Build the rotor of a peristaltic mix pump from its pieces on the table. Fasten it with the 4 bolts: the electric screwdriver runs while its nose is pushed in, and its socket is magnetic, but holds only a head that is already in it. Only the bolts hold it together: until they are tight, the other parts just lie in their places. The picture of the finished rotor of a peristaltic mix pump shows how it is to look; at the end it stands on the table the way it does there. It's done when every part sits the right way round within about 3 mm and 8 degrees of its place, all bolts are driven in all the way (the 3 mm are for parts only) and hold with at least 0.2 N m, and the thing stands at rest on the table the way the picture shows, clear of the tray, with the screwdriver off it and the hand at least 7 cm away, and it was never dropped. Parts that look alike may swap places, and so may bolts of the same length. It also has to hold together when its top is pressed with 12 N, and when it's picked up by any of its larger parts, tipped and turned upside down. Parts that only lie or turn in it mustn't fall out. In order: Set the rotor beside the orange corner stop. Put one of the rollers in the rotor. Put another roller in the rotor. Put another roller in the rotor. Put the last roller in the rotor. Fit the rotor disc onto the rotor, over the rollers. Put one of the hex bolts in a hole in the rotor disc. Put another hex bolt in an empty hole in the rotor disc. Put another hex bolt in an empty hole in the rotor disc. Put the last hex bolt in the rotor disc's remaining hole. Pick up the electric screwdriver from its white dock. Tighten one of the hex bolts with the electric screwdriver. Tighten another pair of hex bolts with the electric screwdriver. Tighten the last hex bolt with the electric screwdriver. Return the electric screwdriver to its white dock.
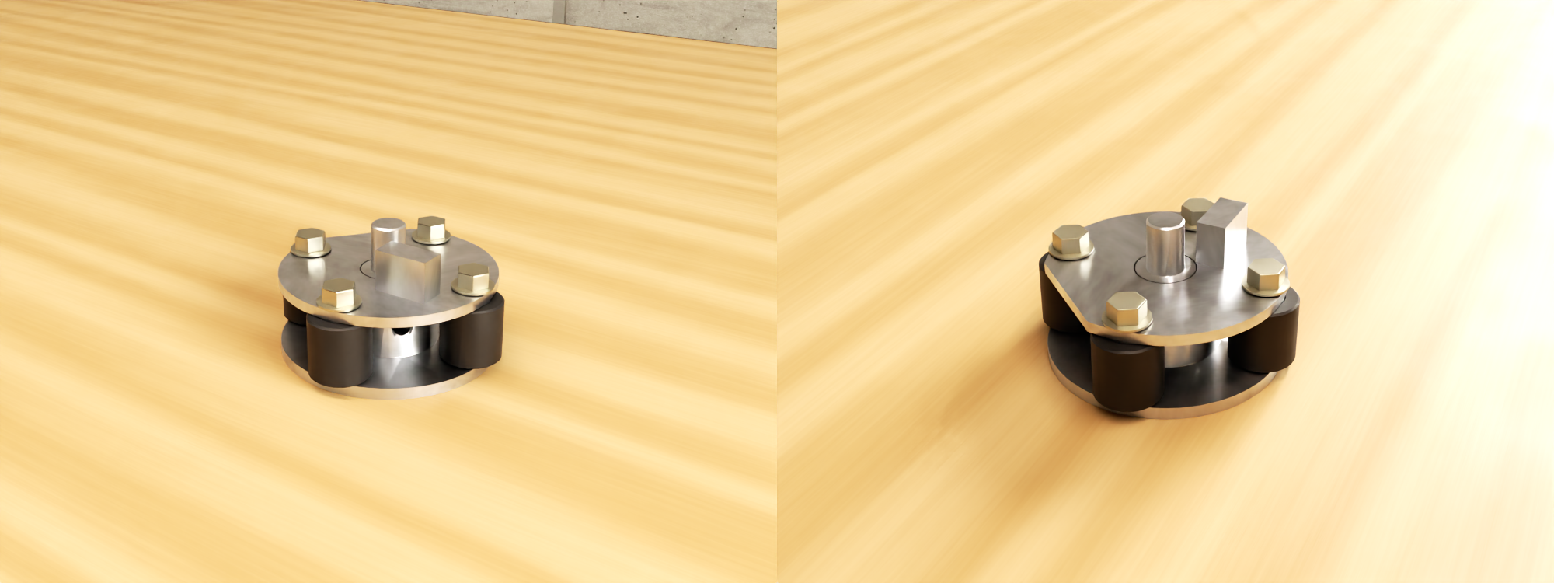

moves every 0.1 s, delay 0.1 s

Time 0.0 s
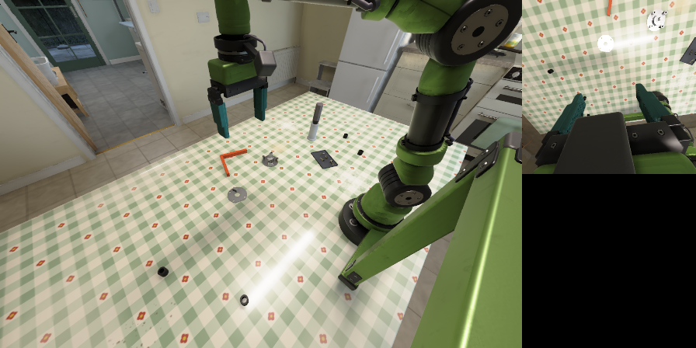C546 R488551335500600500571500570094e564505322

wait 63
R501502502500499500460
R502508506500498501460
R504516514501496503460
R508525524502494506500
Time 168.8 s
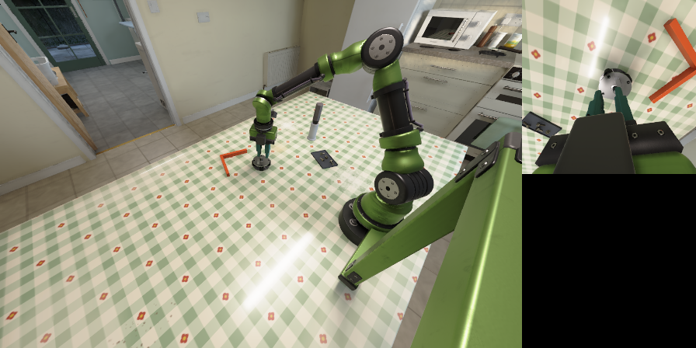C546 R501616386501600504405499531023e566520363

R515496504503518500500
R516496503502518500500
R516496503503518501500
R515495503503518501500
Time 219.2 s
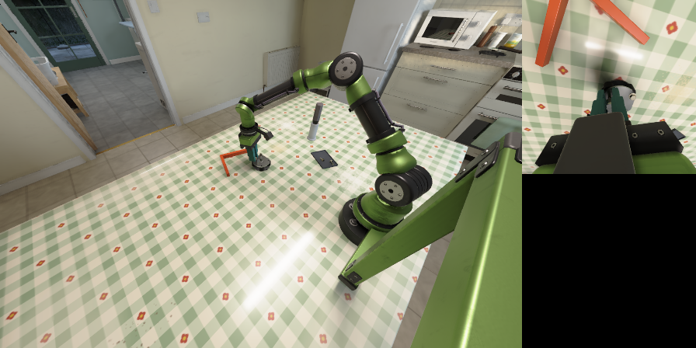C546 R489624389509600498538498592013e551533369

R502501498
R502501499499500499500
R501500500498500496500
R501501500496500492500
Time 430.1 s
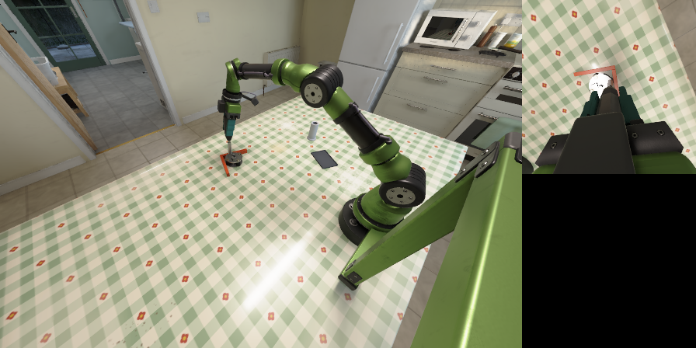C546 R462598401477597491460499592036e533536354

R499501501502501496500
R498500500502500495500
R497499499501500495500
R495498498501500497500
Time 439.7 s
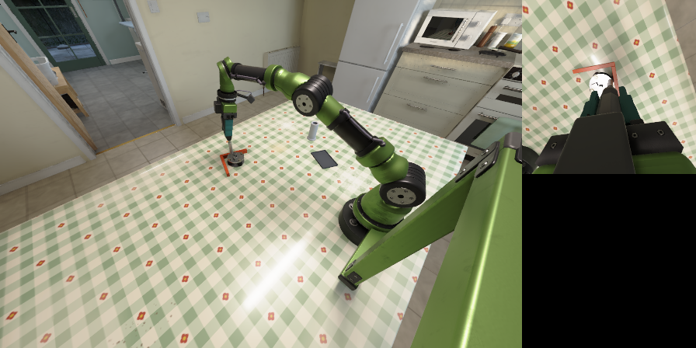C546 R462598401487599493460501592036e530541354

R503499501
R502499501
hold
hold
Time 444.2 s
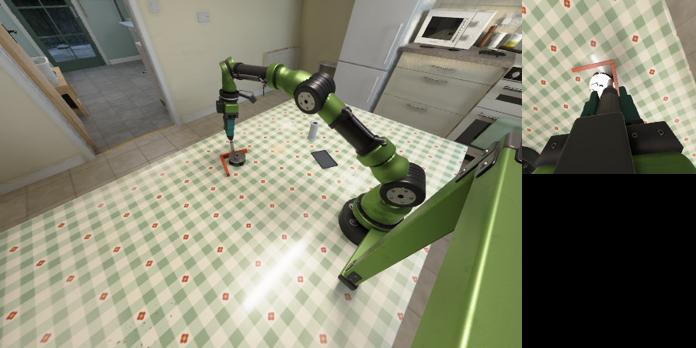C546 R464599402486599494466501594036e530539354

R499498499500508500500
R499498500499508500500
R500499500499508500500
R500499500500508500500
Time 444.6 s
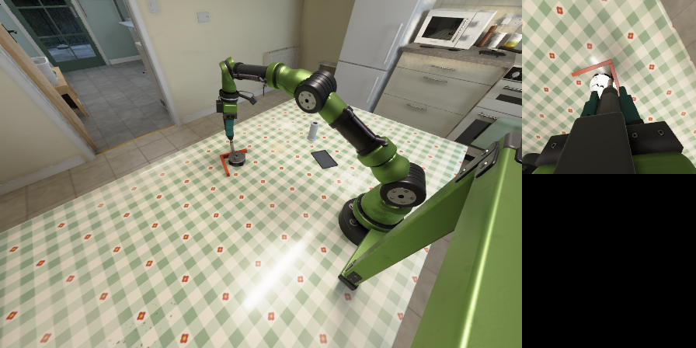C546 R463598402486599495477501597036e530539353

R499498500500508500500
R500499500500506500500
R500499500500504500500
hold
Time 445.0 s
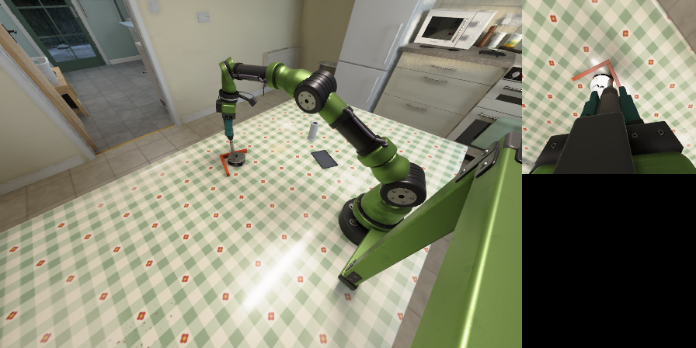C546 R463599402485599498487501599036e530538352

hold
hold
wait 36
R500500500
R500501500
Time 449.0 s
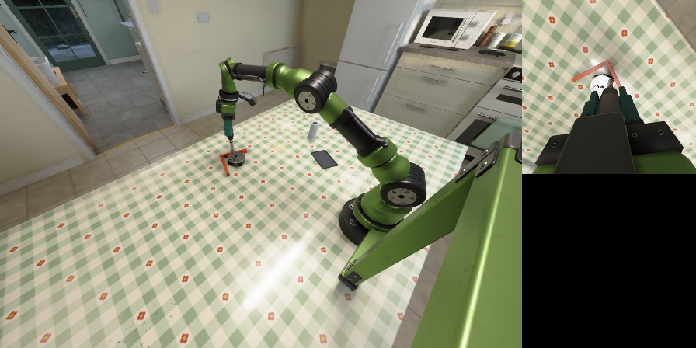C546 R463598402486599497488501599036e530538352

R500501501
R499501504499500500500
R498500506
R498500505500500500500
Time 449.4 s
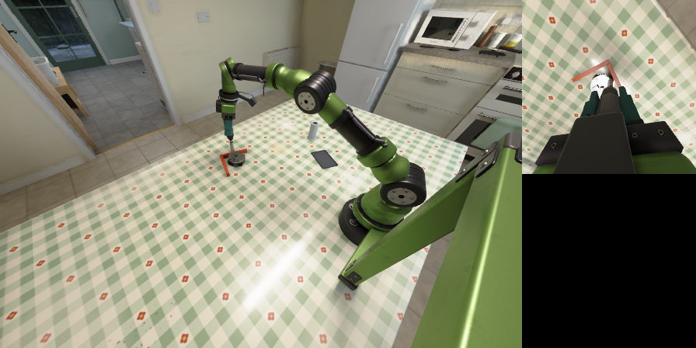C546 R463599402486599496488503599036e529541354

R499499504
hold
R499498503
R499497503
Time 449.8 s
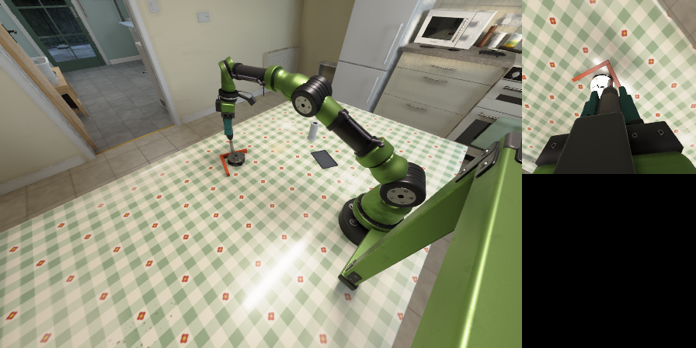C546 R463599403486599494488504599036e529542355

R499497504
R499496504
R498495504
R498494504
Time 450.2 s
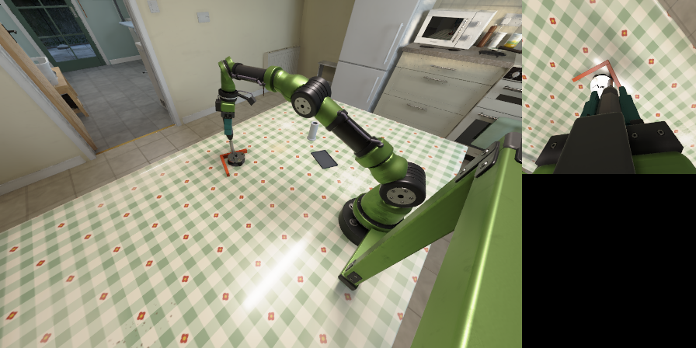C546 R463599403487599494488504599036e529543355

R499493504
R499494504
R499495504
hold
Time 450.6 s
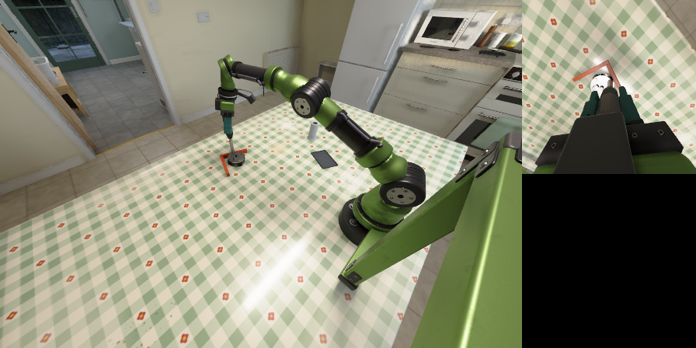C546 R462597404486599496488503599037e529543355

R500498499
hold
hold
hold
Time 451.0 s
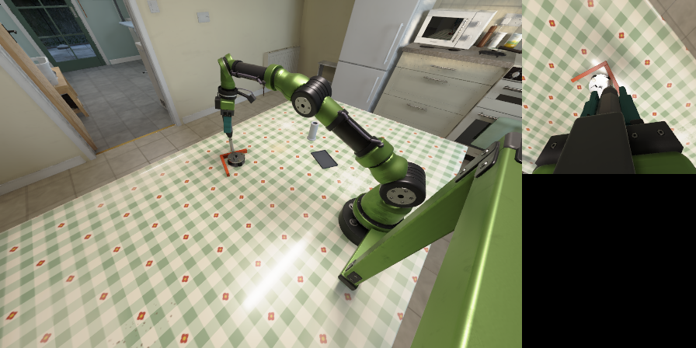C546 R462597404486599496488502599037e529542355

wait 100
R500496500
R500490500
R501484501
R503481501
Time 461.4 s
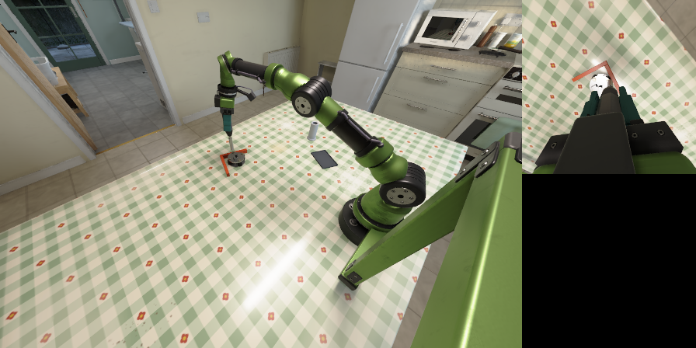C546 R462593404486599496488502599037e529543355

R510482503
R522485507
R533487511
R541486514
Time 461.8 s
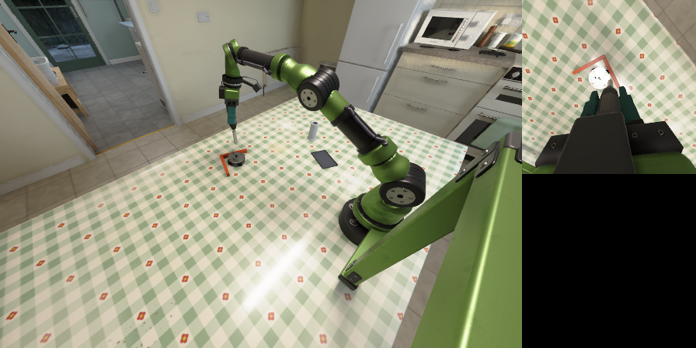C546 R471586407485599496488502599036e534535355

R546485516
R548486518
R547488519e520483499
R546490519
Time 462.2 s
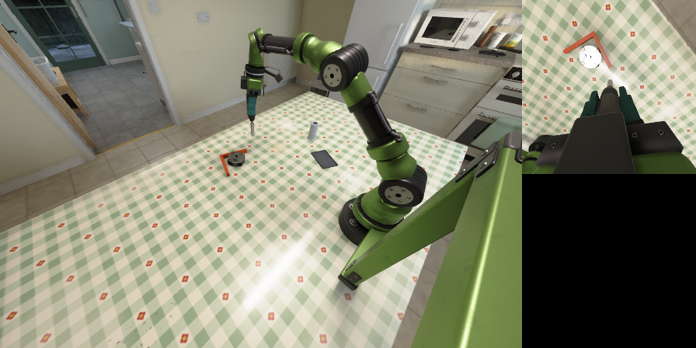C546 R491581415485599496488502599037e545525354

R546492518
R547493518
R548493518501501500500
R548493518
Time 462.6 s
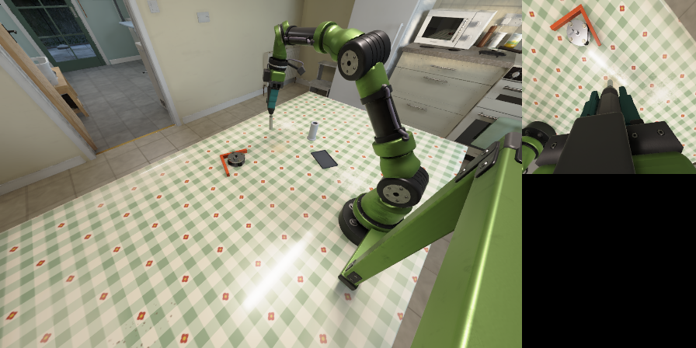C546 R511578424485599497489501599037e554520355

R548494518
R549496518
R550498517
R549499517
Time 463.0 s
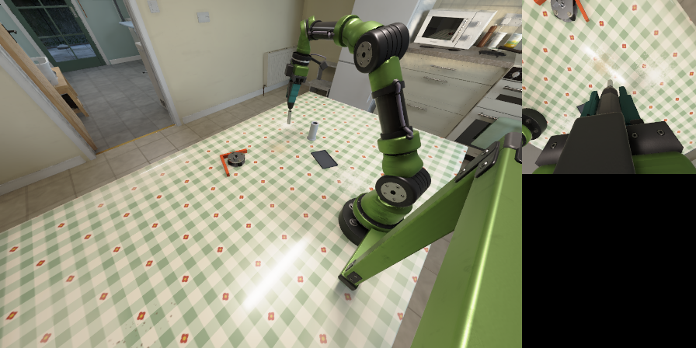C546 R533576432485599497489501599037e562518358

R547500517
R546501517
R544502517
R538503515
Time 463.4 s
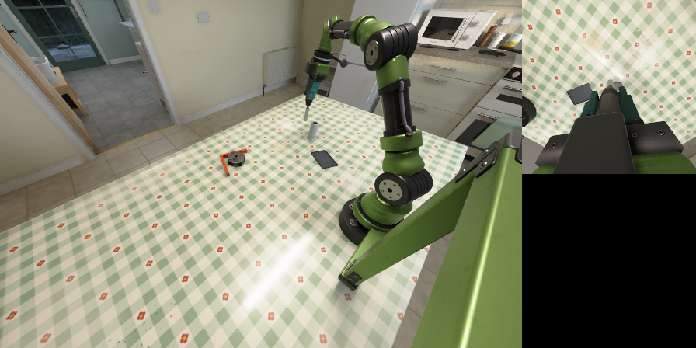C546 R552577440485599497489501599037e569520364

R530504512e507506510
R520505508
R511509505
R505517502
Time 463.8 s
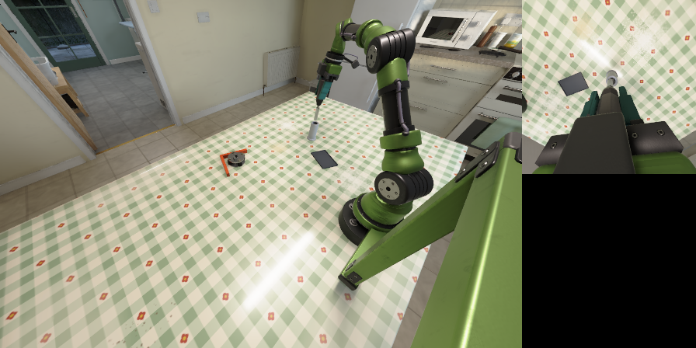C546 R562580444485599497489501599037e571522367

R501524499
R499527499
R500528500
R500527501
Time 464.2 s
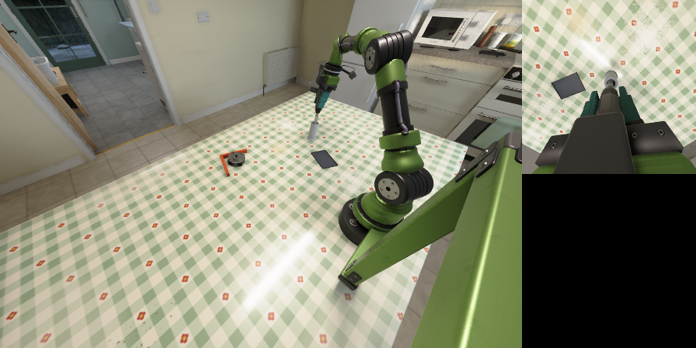C546 R562592444485599497489501599037e570523368

R500525502
R500523501
R500519500
R499513500
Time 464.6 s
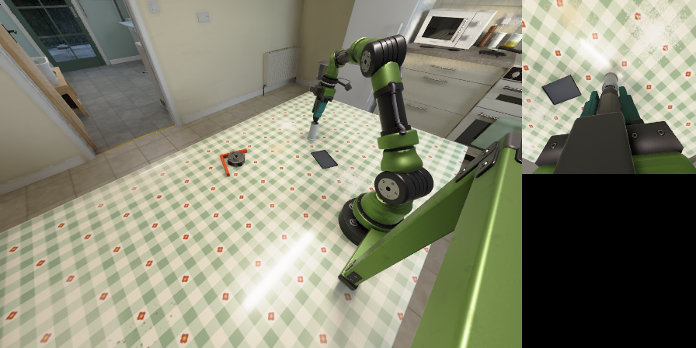C546 R562602444485599497489501599037e570525371

R500509499
R500506500
R499503500
hold
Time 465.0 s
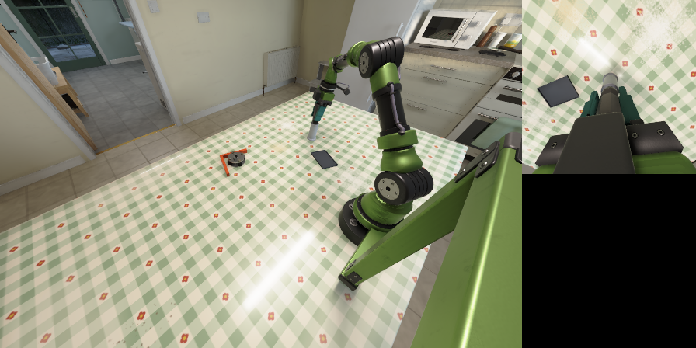C546 R563605444486599497489501599037e569526371

hold
hold
hold
hold
R498502500500499501515
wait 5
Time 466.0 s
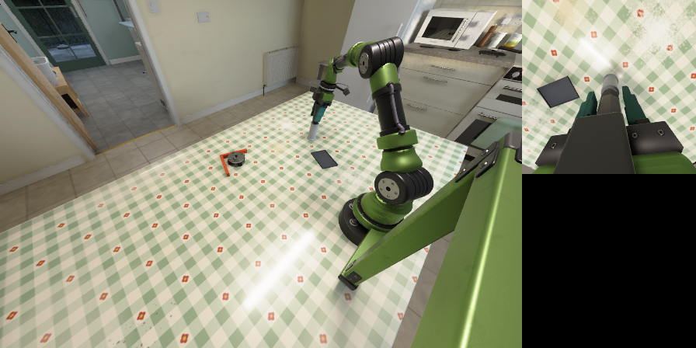C546 R562605444485599497488501599051e569526371

hold
R501494500
R501486500
R501472501
R501459501
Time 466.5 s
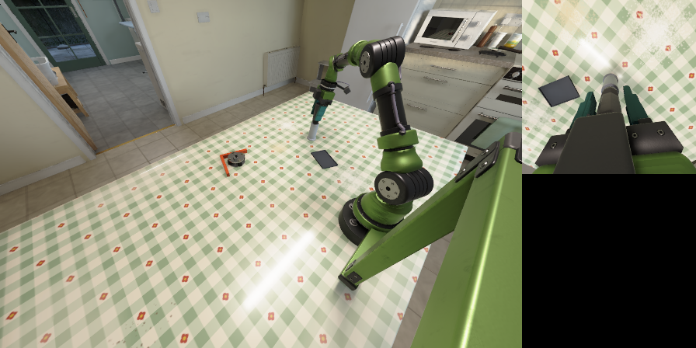C546 R562601444485599497488501599052e570524370

R501456501
R501463501e500497496
R500474500
R498484500500500500500
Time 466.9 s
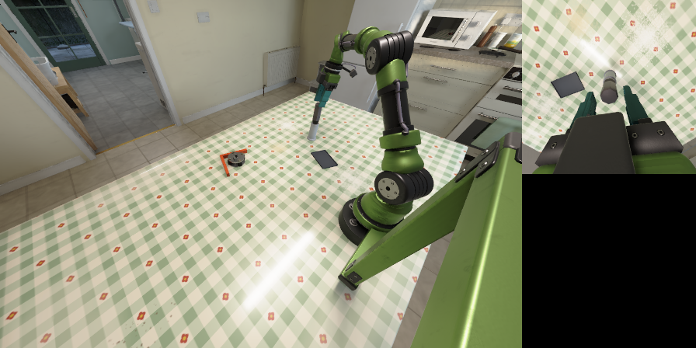C546 R563584445485599498488501599052e571523368

R499493500
hold
hold
R500500500
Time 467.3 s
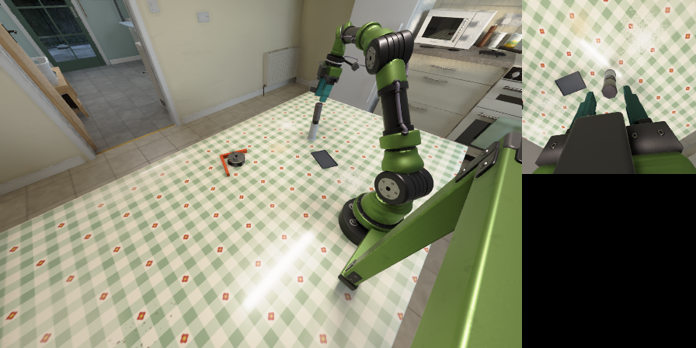C546 R562581445485599498489501599052e571522368

hold
hold
hold
hold
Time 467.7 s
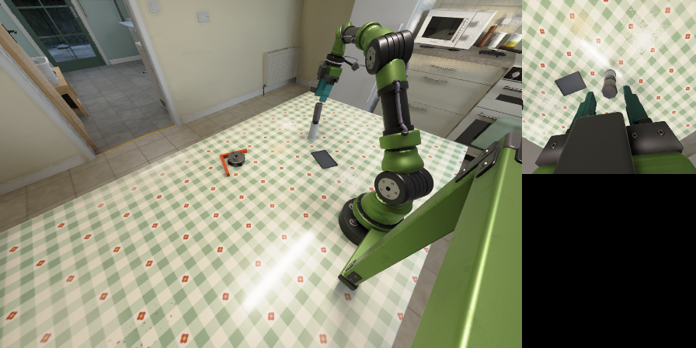C546 R562581445485599498489501599052e571522368

hold
hold
hold
hold
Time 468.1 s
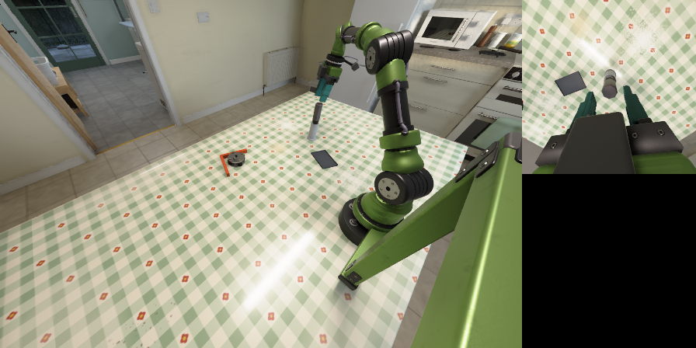C546 R562581445485599498489501599052e571522368

done
